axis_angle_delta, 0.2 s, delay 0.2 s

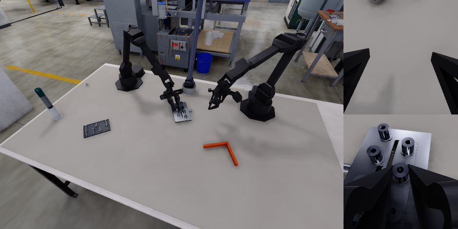R 249 -10 41, 56 56 -61, 70 -71 0, 15. L 238 192 112, 0 -31 -95, -100 0 0, 66. Camera 967 231 738, -66 -25 -71, -34 94 -2

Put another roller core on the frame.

right position: 0.0 0.0 -0.5; rotation: -0.98 0.20 -0.04 0.5; gripper: 1.1
left position: 0.0 0.0 0.0
